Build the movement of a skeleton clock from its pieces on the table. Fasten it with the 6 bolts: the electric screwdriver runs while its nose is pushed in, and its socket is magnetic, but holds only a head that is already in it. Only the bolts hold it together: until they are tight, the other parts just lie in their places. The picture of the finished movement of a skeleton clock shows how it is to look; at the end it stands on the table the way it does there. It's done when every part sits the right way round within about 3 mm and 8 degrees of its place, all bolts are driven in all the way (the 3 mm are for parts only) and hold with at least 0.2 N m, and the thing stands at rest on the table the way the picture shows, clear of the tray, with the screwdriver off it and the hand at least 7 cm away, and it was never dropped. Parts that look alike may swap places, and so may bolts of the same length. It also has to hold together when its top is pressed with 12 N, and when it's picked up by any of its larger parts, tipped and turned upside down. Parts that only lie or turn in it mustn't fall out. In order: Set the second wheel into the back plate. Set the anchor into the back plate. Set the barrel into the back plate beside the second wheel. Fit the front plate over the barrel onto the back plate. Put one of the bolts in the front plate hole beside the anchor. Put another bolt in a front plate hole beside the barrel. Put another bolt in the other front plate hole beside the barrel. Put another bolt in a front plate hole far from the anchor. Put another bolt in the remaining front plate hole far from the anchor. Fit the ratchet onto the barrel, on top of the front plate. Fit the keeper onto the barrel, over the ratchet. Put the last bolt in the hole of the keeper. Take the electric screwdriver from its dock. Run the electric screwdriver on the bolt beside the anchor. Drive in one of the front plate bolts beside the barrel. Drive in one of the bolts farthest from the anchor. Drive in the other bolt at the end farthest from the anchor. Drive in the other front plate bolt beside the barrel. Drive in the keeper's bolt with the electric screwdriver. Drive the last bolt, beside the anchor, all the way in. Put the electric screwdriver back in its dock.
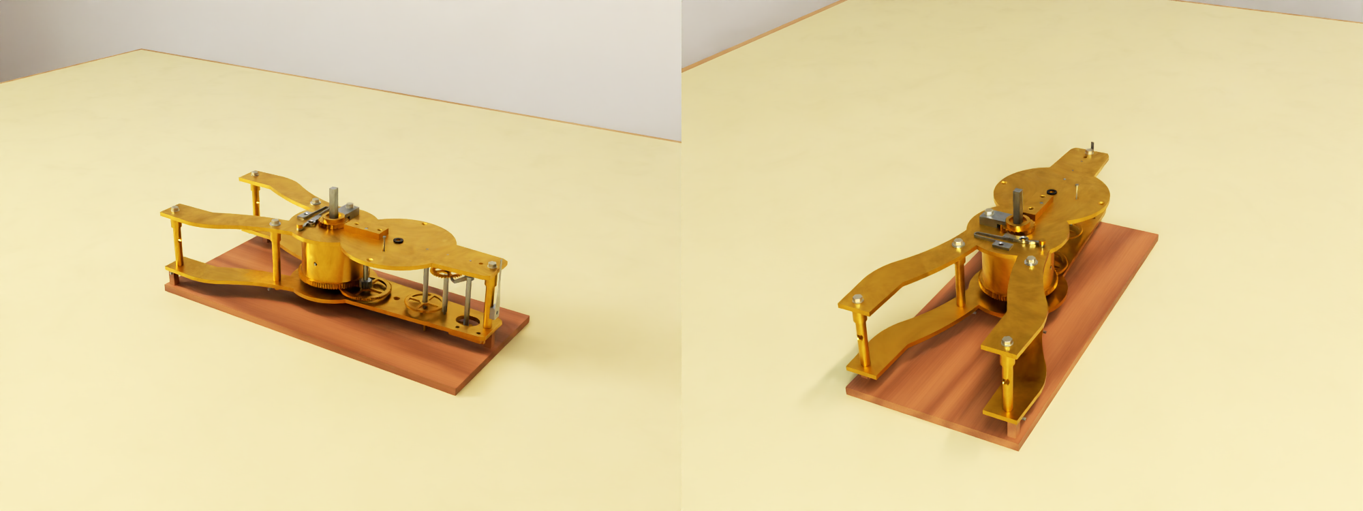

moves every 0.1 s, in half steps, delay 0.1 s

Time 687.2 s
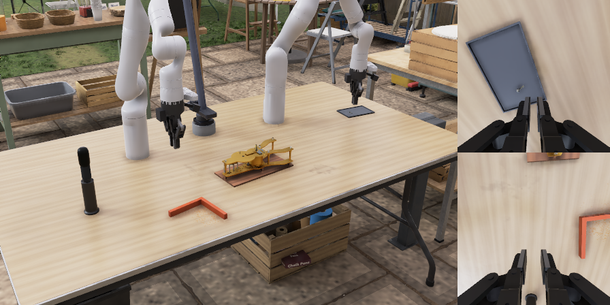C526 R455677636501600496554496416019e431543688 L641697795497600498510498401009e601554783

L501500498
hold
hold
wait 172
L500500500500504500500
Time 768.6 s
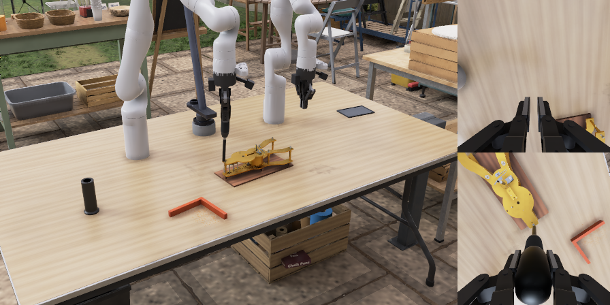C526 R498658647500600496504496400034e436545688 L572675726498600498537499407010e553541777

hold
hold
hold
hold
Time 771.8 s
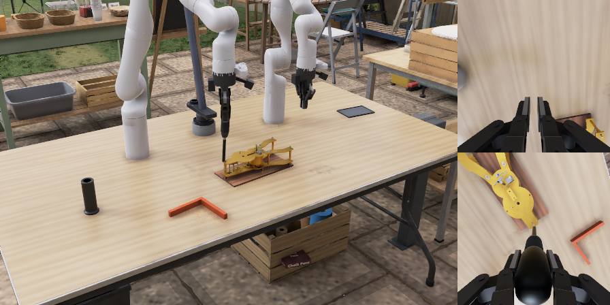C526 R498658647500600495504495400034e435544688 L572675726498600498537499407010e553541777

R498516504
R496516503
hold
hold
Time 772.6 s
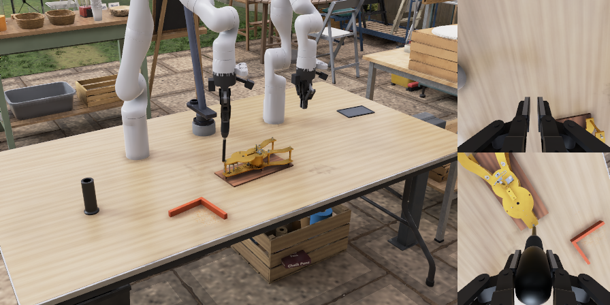C526 R498658647500600495504495400034e436545688 L572675726498600498537499407010e553541777

hold
R497514501
hold
hold
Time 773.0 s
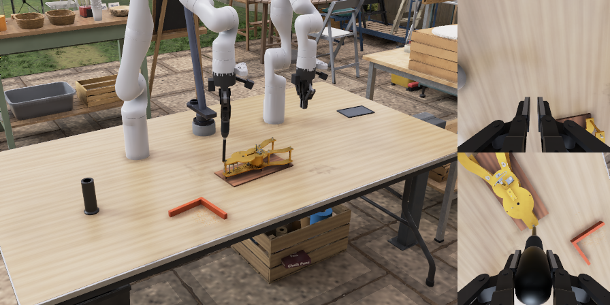C526 R498658647501600495504495400034e435544688 L572675726498600498537499407010e553541777

hold
R496512503
hold
hold
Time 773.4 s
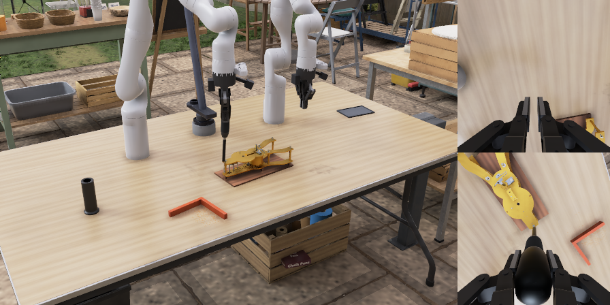C526 R498658647501600495504495400033e435544688 L572675726498600498537499407010e553541777

R495514502
hold
hold
R496516503
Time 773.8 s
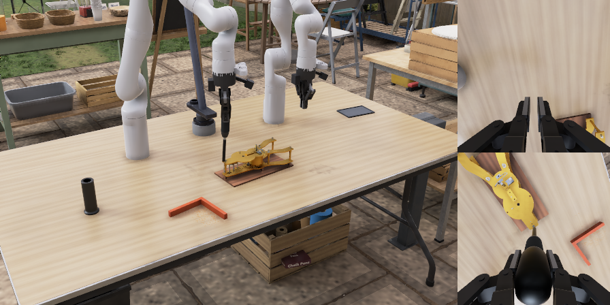C526 R498658647501600496504495400034e435544688 L572675726498600498537499407010e553541777

hold
hold
hold
R494514503
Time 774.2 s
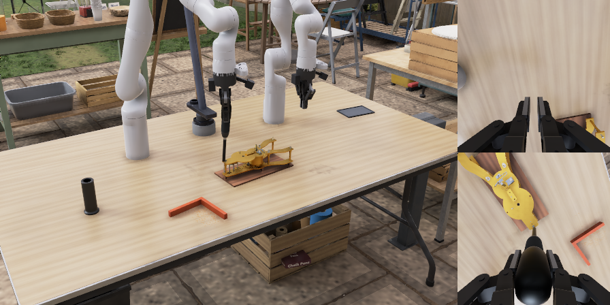C526 R498658647500600495504495400034e436545688 L572675726498600498537499407010e553541777

hold
R495512502
hold
hold
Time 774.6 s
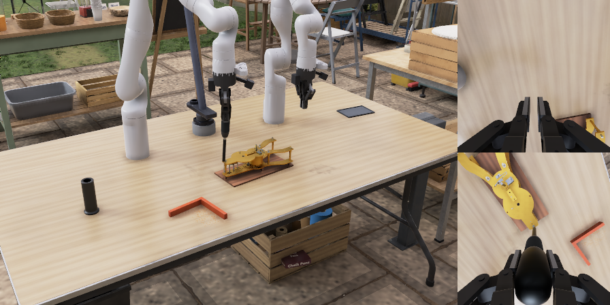C526 R498658647501600495504495400034e435544688 L572675726498600498537499407010e553541777

hold
R496514503
hold
hold
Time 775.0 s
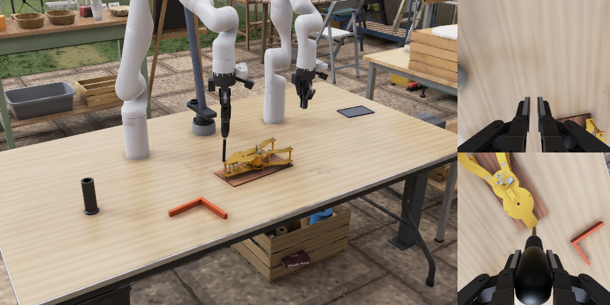C526 R498658647501600495504495400034e436545688 L572675726498600498537499407010e553541777

hold
hold
hold
hold
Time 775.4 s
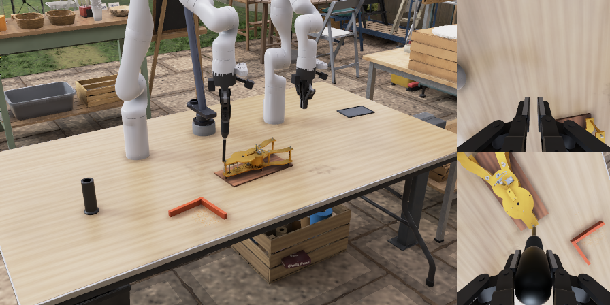C526 R498658647501600495504495400034e435544688 L572675726498600498537499407010e553541777

hold
hold
hold
hold
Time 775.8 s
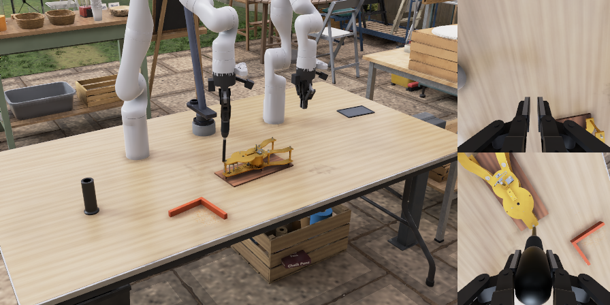C526 R498658647501600495504495400034e436545688 L572675726498600498537499407010e553541777

hold
hold
hold
hold
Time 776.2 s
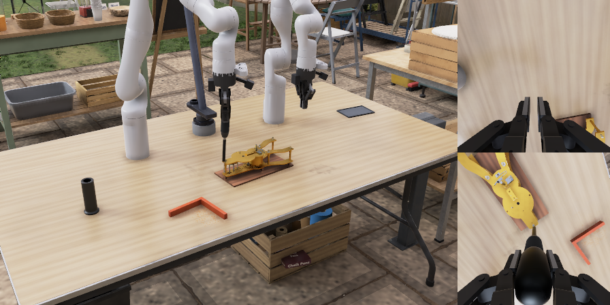C526 R498658647501600495504495400034e435545688 L572675726498600498537499407010e553541777

hold
hold
hold
hold
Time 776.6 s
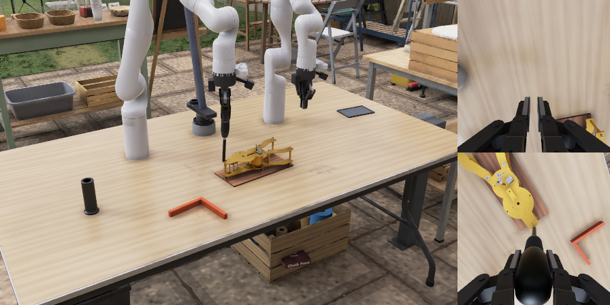C526 R498658647500600495504495400034e436545688 L572675726498600498537499407010e553541777

hold
hold
Re501502489
hold
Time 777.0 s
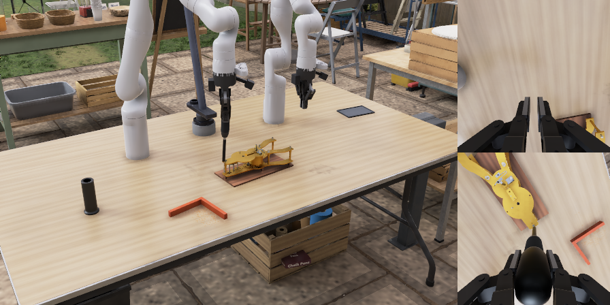C526 R498658647500600495504495400034e435545688 L572675726498600498537499407010e553541777

hold
hold
hold
hold
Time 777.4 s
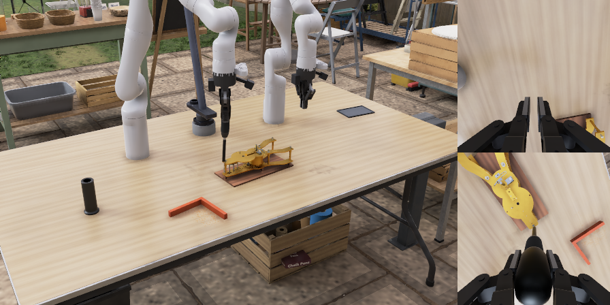C526 R498658647500600495504495400034e435544687 L572675726498600498537499407010e553541777

R496514503
hold
R496516503
hold
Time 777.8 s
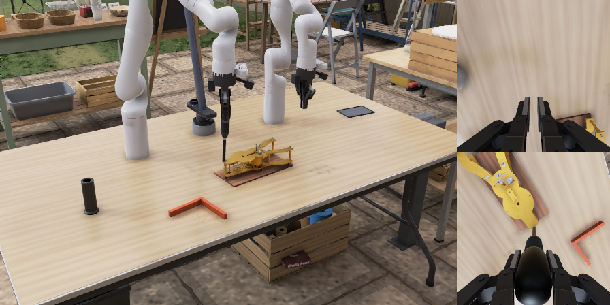C526 R498658647501600496504495400034e435544687 L572675726498600498537499407010e553541777

R496514503
hold
R496512503
hold
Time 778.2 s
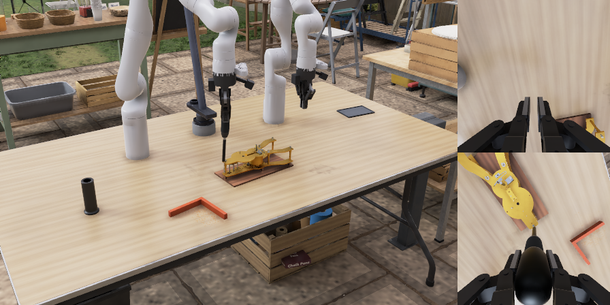C526 R498658647501600495504495400034e435544687 L572675726498600498537499407010e553541777

hold
R496514503
hold
hold
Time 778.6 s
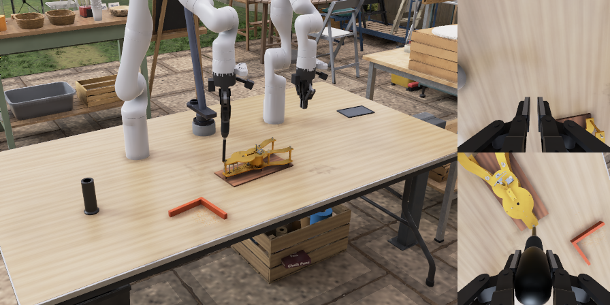C526 R498658647501600495504495400034e435544687 L572675726498600498537499407010e553541777

hold
hold
hold
hold
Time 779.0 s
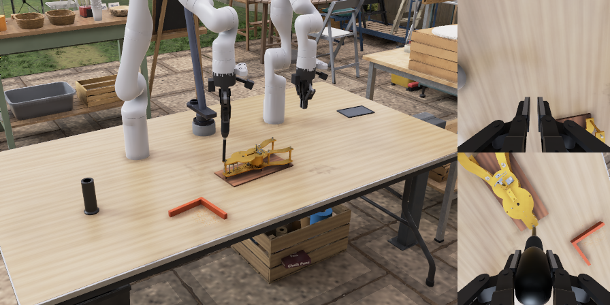C526 R498658647501600495504495400034e435544687 L572675726498600498537499407010e553541777

hold
hold
hold
R496516503
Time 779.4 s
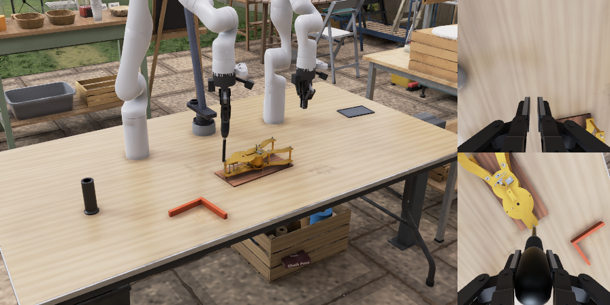C526 R498658647501600495504495400034e435544687 L572675726498600498537499407010e553541777

hold
hold
hold
R495514504
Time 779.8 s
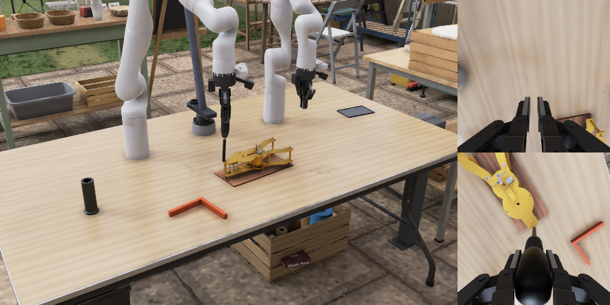C526 R498658647500600496504496400034e435545687 L572675726498600498537499407010e553541777

hold
hold
hold
hold
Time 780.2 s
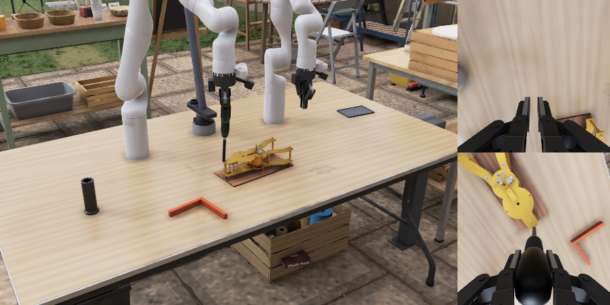C526 R498658647501600495504495400034e435544687 L572675726498600498537499407010e553541777

hold
hold
R496514503
R496514503
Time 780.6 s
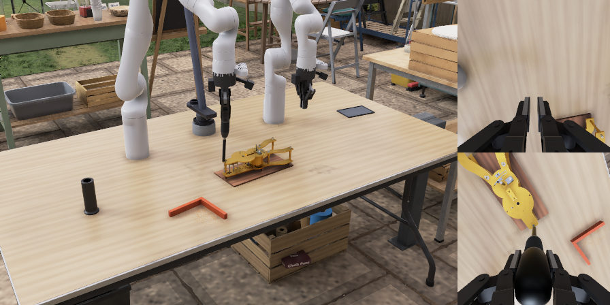C526 R498658647500600495504495400034e435544687 L572675726498600498537499407010e553541777

hold
hold
hold
hold
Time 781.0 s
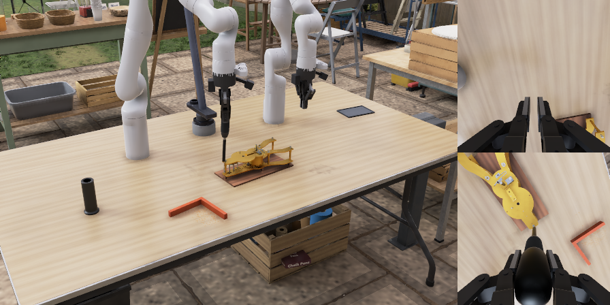C526 R498658647501600495504495400034e435544687 L572675726498600498537499407010e553541777

hold
hold
hold
hold
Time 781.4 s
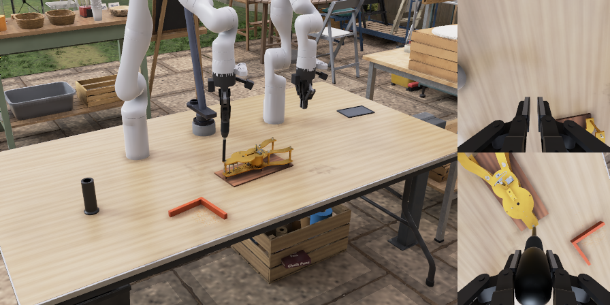C526 R498658647501600495504495400034e435544687 L572675726498600498537499407010e553541777

hold
hold
hold
hold
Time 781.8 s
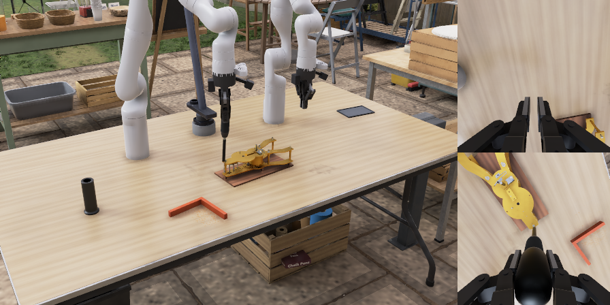C526 R498658647501600495504495400034e435544687 L572675726498600498537499407010e553541777

hold
hold
hold
hold
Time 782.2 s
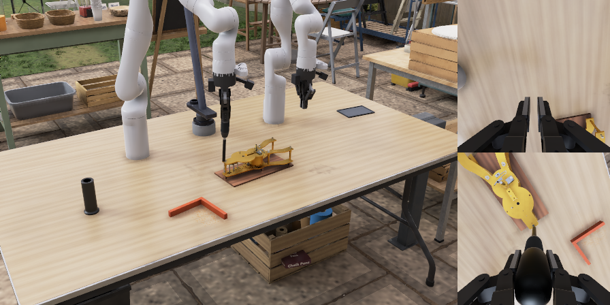C526 R498658647500600495504495400034e435544687 L572675726498600498537499407010e553541777

hold
hold
hold
R496516503
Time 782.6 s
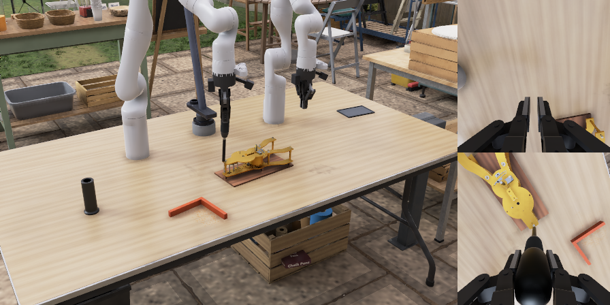C526 R498658647500600495504495400034e435545687 L572675726498600498537499407010e553541777

hold
hold
R496514503
hold
